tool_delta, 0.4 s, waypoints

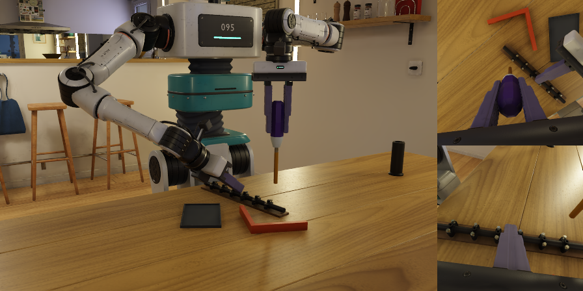R 53 341 1074, 60 60 53, 66 0 -75, 0. L 148 166 1016, 0 100 1, -100 0 -2, 31. Base. Camera 379, 0 20 98, 100 0 0

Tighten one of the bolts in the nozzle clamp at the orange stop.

R494500504500498500501 L509509530500501500469 B500500500
